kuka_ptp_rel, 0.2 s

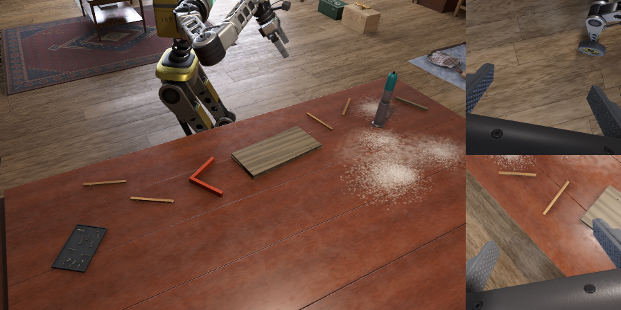R joints 94 69 -73 136 74 -89 65, 411 -239 301, 57 1 -82, 1 -100 -1, 110. L joints 65 91 -58 76 114 -100 -94, 346 528 234, 6 -42 -91, -99 -13 0, 110. Torso joints 389. Base. Camera 368 -1541 880, -9 76 -65, 99 11 -1

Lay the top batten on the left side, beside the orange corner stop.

R: PTP_REL {A1 0.02, A2 0.19, A3 0.05, A4 0.20, A5 0.06, A6 0.00, A7 0.02}
L: PTP_REL {A1 -0.03, A2 0.07, A3 -0.04, A4 0.14, A5 0.07, A6 0.11, A7 0.04}
SET_base({forward 50.8, left 0.0, turn_left -0.03})
